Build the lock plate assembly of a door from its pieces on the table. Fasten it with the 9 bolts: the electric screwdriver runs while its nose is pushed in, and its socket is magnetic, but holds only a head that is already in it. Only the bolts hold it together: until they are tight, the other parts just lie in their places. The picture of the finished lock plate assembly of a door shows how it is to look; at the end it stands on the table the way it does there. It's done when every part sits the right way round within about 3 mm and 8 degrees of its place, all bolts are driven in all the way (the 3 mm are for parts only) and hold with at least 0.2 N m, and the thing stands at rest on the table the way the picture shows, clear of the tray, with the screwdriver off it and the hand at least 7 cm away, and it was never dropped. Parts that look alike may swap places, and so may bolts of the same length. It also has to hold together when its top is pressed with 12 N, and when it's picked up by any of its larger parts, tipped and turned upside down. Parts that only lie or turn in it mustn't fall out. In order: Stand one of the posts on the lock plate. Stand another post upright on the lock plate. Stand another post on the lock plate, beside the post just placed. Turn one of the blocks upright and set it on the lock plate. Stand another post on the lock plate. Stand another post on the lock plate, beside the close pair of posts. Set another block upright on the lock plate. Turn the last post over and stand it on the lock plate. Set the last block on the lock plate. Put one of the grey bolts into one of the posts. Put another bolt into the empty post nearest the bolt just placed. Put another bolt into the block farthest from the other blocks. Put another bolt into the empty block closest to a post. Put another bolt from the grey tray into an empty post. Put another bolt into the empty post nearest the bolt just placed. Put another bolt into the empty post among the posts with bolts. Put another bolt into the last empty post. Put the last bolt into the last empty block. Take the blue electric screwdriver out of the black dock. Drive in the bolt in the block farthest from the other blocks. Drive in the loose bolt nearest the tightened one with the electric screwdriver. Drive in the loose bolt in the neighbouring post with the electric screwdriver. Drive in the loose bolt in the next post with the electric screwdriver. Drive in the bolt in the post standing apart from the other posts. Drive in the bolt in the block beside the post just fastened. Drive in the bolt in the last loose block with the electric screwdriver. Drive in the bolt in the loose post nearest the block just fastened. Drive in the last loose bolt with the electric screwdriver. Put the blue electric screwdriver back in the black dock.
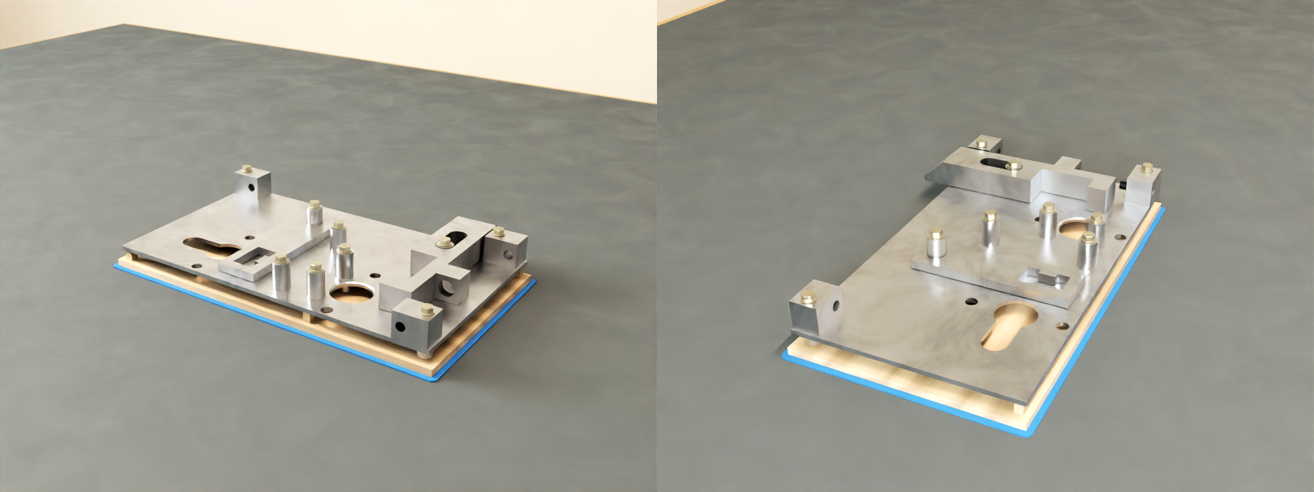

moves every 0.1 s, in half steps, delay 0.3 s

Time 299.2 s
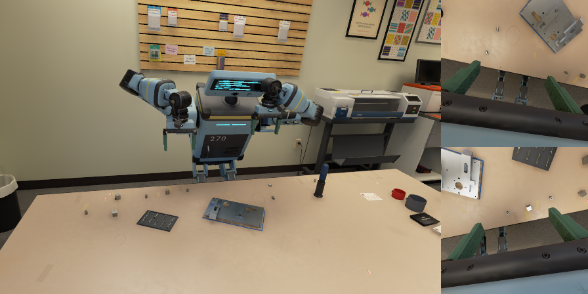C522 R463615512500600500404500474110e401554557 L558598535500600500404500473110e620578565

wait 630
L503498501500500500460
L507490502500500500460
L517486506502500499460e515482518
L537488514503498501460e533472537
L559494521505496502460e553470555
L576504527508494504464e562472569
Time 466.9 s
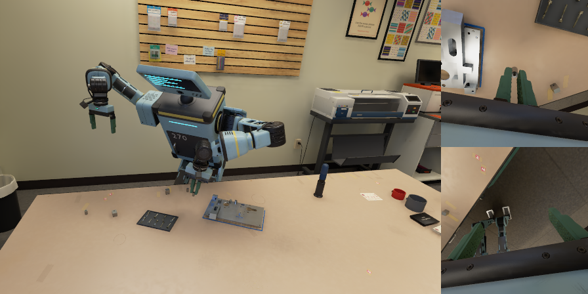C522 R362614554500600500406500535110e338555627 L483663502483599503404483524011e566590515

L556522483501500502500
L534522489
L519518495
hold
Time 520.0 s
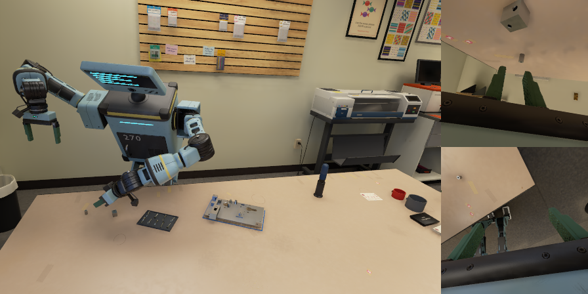C522 R319615509500600500400500507110e275553572 L379670482425563519475500403030e487607505

L485520501
hold
hold
hold
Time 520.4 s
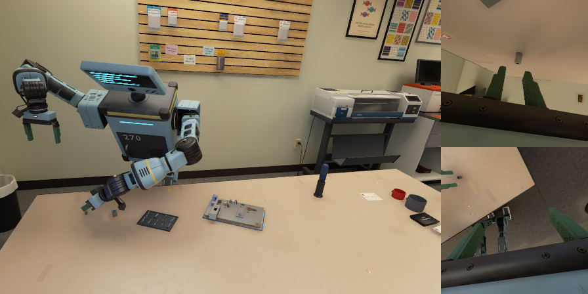C522 R319615509500600500400500507110e275553572 L368675482425563520474500403030e474611503

hold
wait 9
L499502498500500500494
L499510496
L499516496
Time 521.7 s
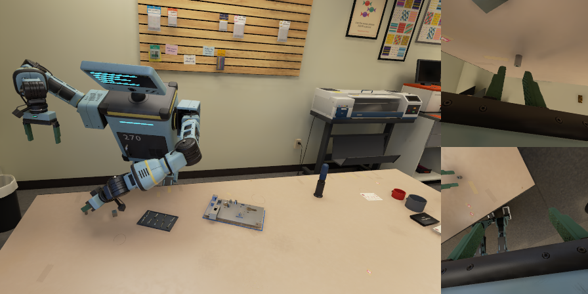C522 R319615509500600500400500507110e275553572 L368676482425563520474500403030e473612503

L500520496
L501520497
L500516500
L500510500
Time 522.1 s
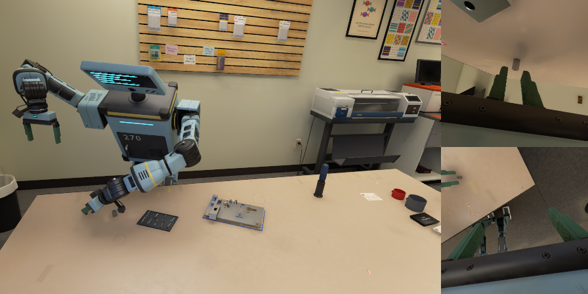C522 R319615509500600500400500507110e275553572 L368678481425563520474500403024e473614503

L500506500
L503506501
hold
L500502500
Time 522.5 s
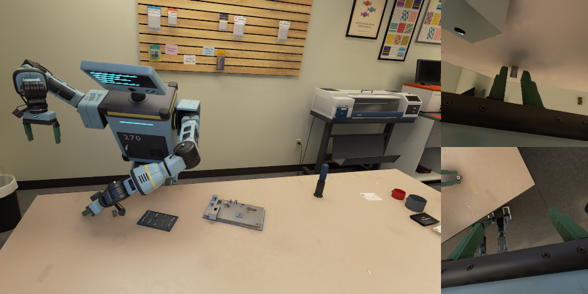C522 R319615509500600500400500507110e275553572 L368681481425563520474500403024e472616503

L500500500500500500483
hold
L500500500
hold
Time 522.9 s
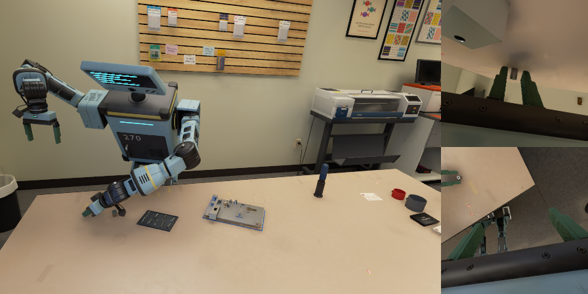C522 R319615509500600500400500507110e275553572 L368682481425563520474500403024e472617503

hold
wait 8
Le507518502
Le511534507
Le512538508
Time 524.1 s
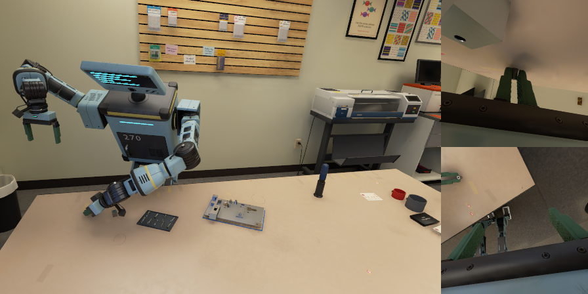C522 R319615509500600500400500507110e275553572 L368682481425563520474500403011e472617503

Le509538512
Le507542512
Le505540513
L500500500e503540514
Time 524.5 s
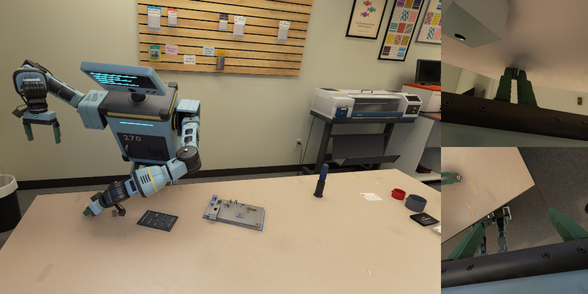C522 R319615509500600500400500507110e275554572 L368682481425563520474500403011e474622504

L500490500
L501478502e505502502
L511468507496500489500
L526466514493500477500
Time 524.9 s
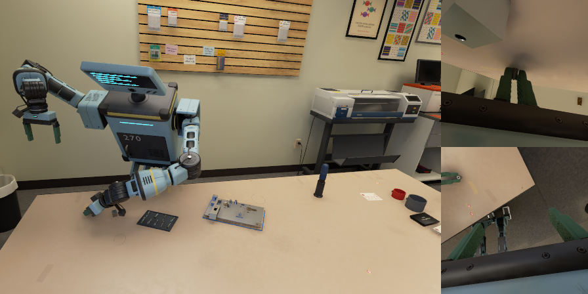C522 R319615509500600500400500507110e275553572 L368682481425563520475500403011e475631507

L539470519490500461500
L547482523487502449500
L552488523487500443500
L556492524486500439500
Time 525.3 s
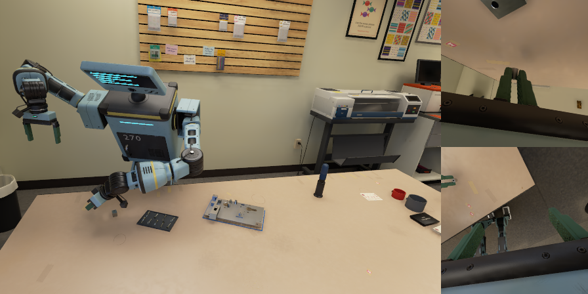C522 R319615509500600500400500507110e275553572 L372675483433572517475499403011e478625506

L557494521484500440500
L555496520486500439500
L557498521486500439500
L558498523486500439500
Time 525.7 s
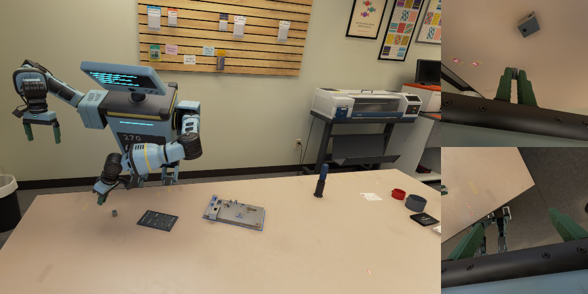C522 R319615509500600500400500507110e275553572 L383673488468595508475499403011e475605502

L560502522486500439500
L560504522486500439500
L560506524486500439500
L561510526486500441500
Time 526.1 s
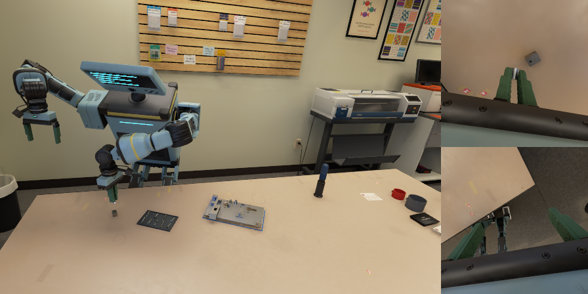C522 R319615509500600500400500507110e275553572 L395672492512599496475499403011e463593502

L554520525489500453500
L542526521491500465500e454512509
L525528514497500480500
L509526507
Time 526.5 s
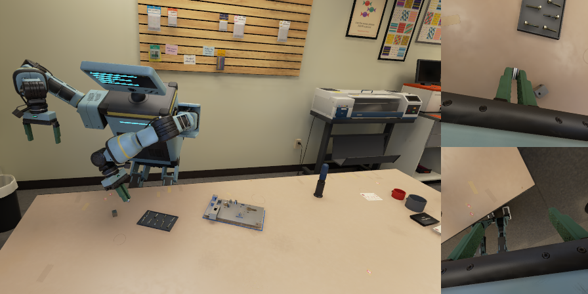C522 R319615509500600500400500507110e275553572 L408674497552585486475499403011e449589504

L501518502
L500508500500500500500
hold
hold
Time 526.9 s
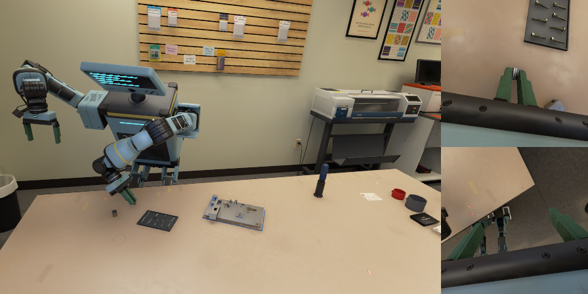C522 R319615509500600500400500507110e275554572 L413680500562577484475500403011e442592505

hold
L498502501
L498504501
L498506501
L500506500
L500506500
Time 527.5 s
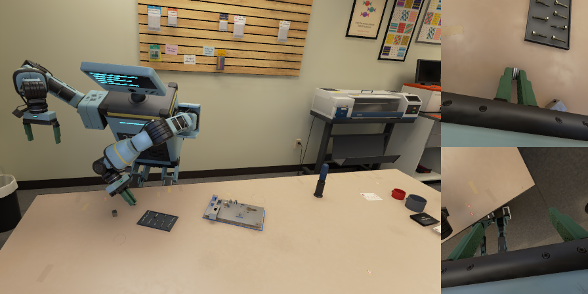C522 R319615509500600500400500507110e275554572 L413681500562577484475500403011e442593505

L500506500
hold
L500502500
L499504498
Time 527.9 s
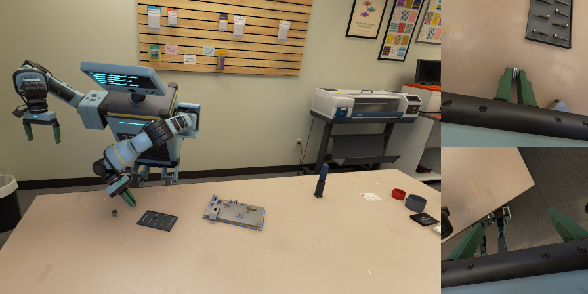C522 R319615509500600500400500507110e275554572 L413682500562577484475500403011e442594505

L500506500
L500500500
hold
hold
hold
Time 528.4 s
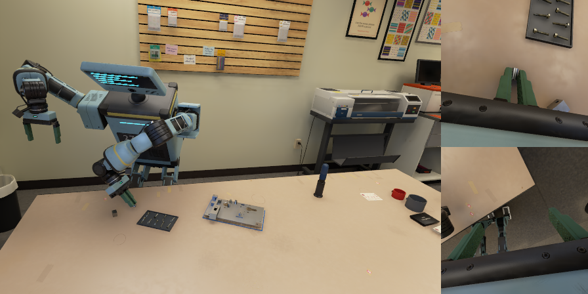C522 R319614509500600500400500507110e275554572 L413682500562577484475500403011e441595505

hold
hold
L500500500500500500515
L500500500500500500513
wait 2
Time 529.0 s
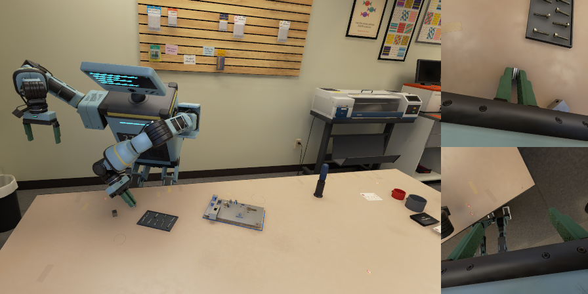C522 R319615509500600500400500507110e275554572 L413682500562577484475500403011e441595505

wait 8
L500496500
L500488500501500502500
L500484500502500510506
L502486499505500519500
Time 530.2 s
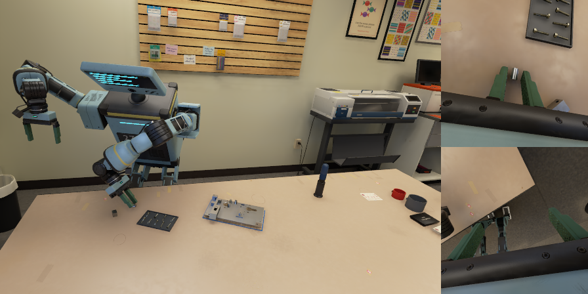C522 R319615509500600500400500507110e275554572 L413682500562577484475500403024e441595505

L502488499508500531500
L501490497511500541500
L504492499512500549500
L504494499513500553500
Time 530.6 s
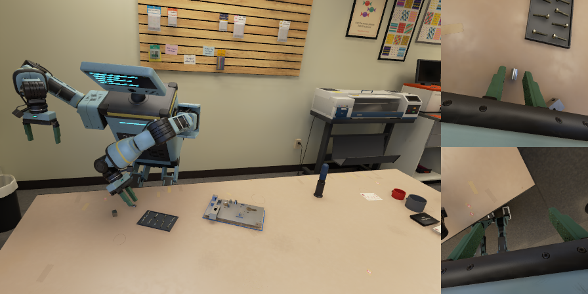C522 R319615509500600500400500507110e275554572 L413680500556582485475500403030e446592504

L504494499513500553500
L504496500513500553500
L504498500513500553500e617526522
L504498500515500552500
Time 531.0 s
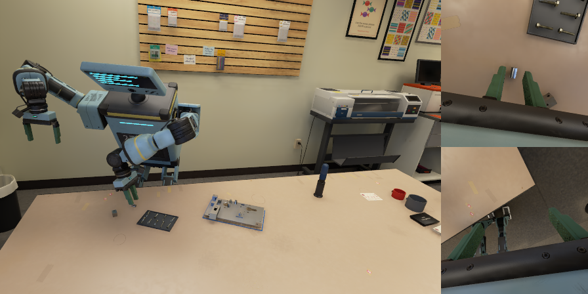C522 R319615509500600500400500507110e275554572 L413678499525597493475499403030e469589503

L504498499516500554500
L504500499514500555500
L504502500513500553500
L504502500513500551500
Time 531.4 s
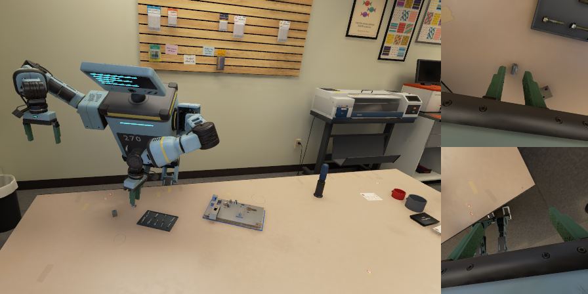C522 R319615509500600500400500507110e275554572 L414677500486599503475500403030e494595507

L504502499512500544500
L501502497510500537500e536542533
L501502497506500528500
L501504497504500518500
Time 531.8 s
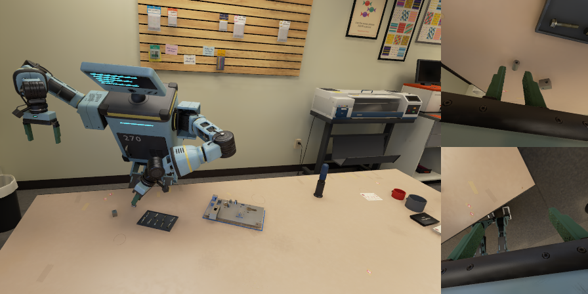C522 R319615509500600500400500507110e275554572 L415677500449585513475500403030e513608517

L502506499
L502502499501500502500
L500500500
hold
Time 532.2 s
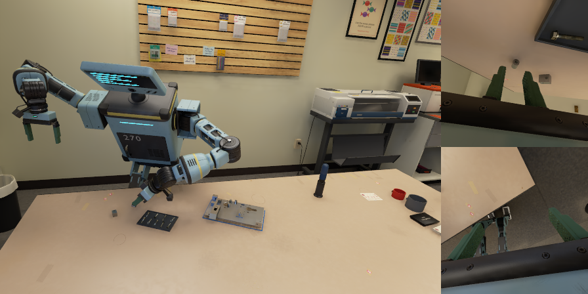C522 R319615509500600500400500507110e275553572 L416677499433572517475500403030e519615522

hold
hold
hold
hold
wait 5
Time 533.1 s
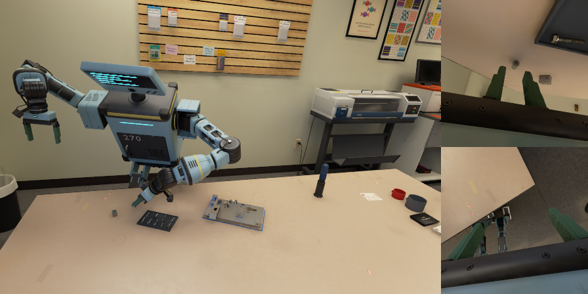C522 R319615509500600500400500507110e275553572 L416678499432571518475500403030e519616523

hold
L500500500500500500494
L498504501
L494508502
L491512504
L488514502
L488514502
L493512503
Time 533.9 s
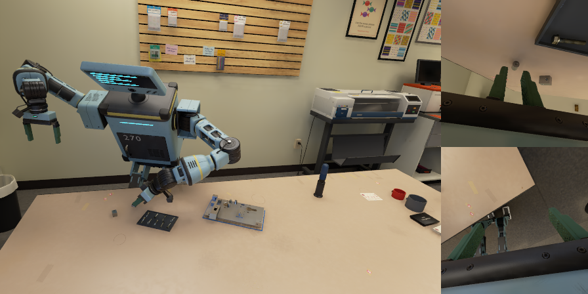C522 R319615509500600500400500507110e275553572 L415678499432571518475500403024e519616522

L494510502
L497506503
L499504503
hold
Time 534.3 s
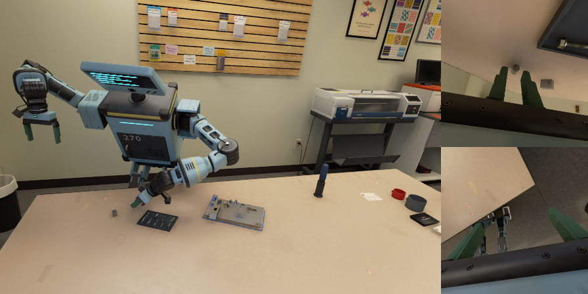C522 R319615509500600500400500507110e275553572 L413681500432571518475500403024e517618521

hold
L500500500500500500483
hold
hold
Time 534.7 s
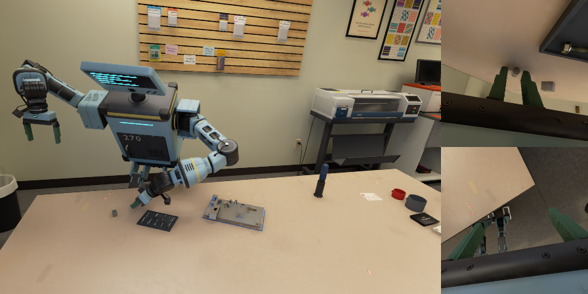C522 R319615509500600500400500507110e275553572 L413682500432571518475500403024e516618521

hold
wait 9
L500492500
L500480500
L513468500499498498500
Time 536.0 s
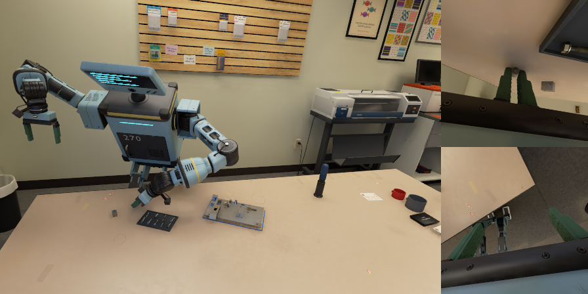C522 R319615509500600500400500507110e275553572 L413682500432571518475500403011e516618521

L530462501497496493500
L559462499496494482500
L587464499494490468500e542438531
L606470497493486458500
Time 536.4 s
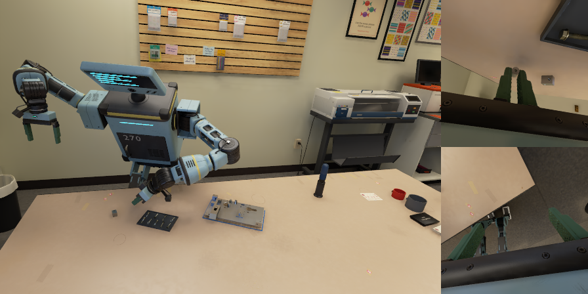C522 R319615509500600500400500507110e275553572 L415677500433572516476500403011e518616522

L615474493493484453500
L619482492494484451500e530454536
L621490493495484448500
L622496495497484448500
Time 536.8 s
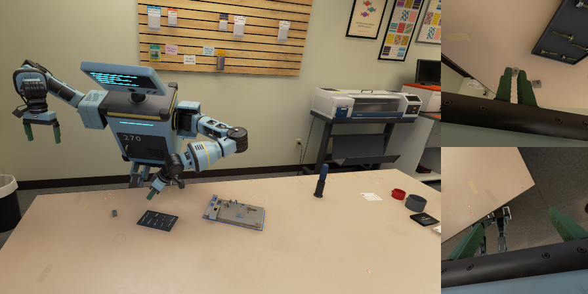C522 R319615509500600500400500507110e275553572 L434670500451587507484499401011e526605528

L619498498499482447500e511476517
L618498496501482446500
L618496490501482446500
L618500490503482445500
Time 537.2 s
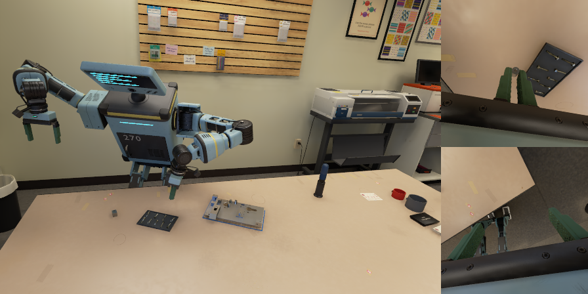C522 R319615509500600500400500507110e275553572 L459668498485599500497500400011e532597536

L619502492506484447500e496490495
Re501508502 L618506494506484448500
L617508492507484450500e495498491
Re500508500 L614510496510484452500
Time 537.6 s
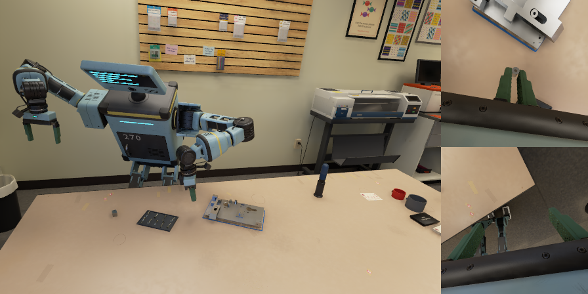C522 R319615509500600500400500507110e275553572 L485667497523597502510500401011e533594538

L607508496509486456500e491500488
L599520503509488462500
L585516498507492472500
L562522500506496483500
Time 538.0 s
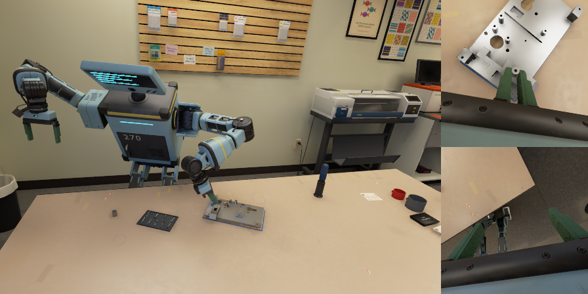C522 R319615509500600500400500507110e275553572 L509669496554583512522500402011e533594537

L535520497502498493500
L514514497
hold
L500502500
